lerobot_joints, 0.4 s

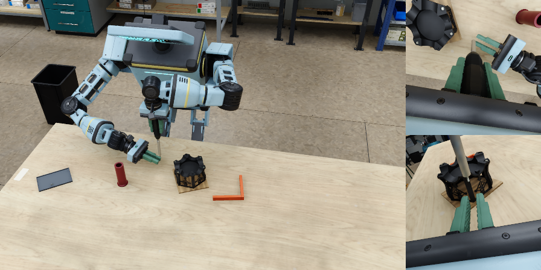R joints 80 36 -80 104 -70 15 -55, 474 47 841, 17 96 -24, 98 -18 -1, 12. L joints 128 23 -80 98 -80 101 -103, 478 66 1022, -1 0 -100, 0 -100 0, 28. Torso joints 379. Base. Camera 1744 590 2098, -75 -19 -64, -23 97 -3
{"right_j1.pos": 80.2, "right_j2.pos": 35.8, "right_j3.pos": -79.5, "right_j4.pos": 104.5, "right_j5.pos": -69.9, "right_j6.pos": 15.4, "right_j7.pos": -54.8, "right_grip.pos": 11, "left_j1.pos": 127.8, "left_j2.pos": 22.6, "left_j3.pos": -80.3, "left_j4.pos": 98.0, "left_j5.pos": -79.7, "left_j6.pos": 101.5, "left_j7.pos": -103.0, "left_grip.pos": 26, "t1.pos": 378.8, "forward.pos": 0.0, "left.pos": 0.0, "turn_left.pos": 0.0}

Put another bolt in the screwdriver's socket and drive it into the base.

{"right_j1.pos": 70.6, "right_j2.pos": 31.3, "right_j3.pos": -67.3, "right_j4.pos": 99.5, "right_j5.pos": -59.9, "right_j6.pos": 29.1, "right_j7.pos": -73.1, "right_grip.pos": 11, "left_j1.pos": 128.8, "left_j2.pos": 33.0, "left_j3.pos": -80.1, "left_j4.pos": 109.2, "left_j5.pos": -77.0, "left_j6.pos": 101.7, "left_j7.pos": -101.8, "left_grip.pos": 0, "t1.pos": 375.6, "forward.pos": 0.0, "left.pos": -0.1, "turn_left.pos": 0.0}
